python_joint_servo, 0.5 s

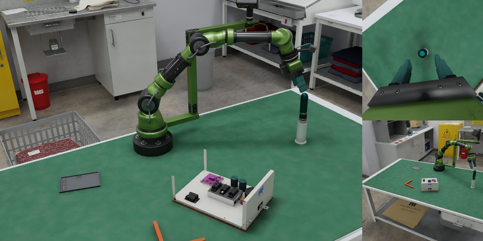R joints -59 37 3 56 -21 77 151, 287 527 261, 14 35 -93, 93 -37 0, 60. Camera 1417 -569 905, -79 40 -46, 47 88 -4
arm.servo_j([-1.024, 0.640, 0.058, 0.973, -0.369, 1.352, 2.632])
arm.gripper.move(0.060)

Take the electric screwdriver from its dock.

arm.servo_j([-1.015, 0.852, 0.126, 0.765, -0.513, 1.507, 2.613])
arm.gripper.move(0.044)
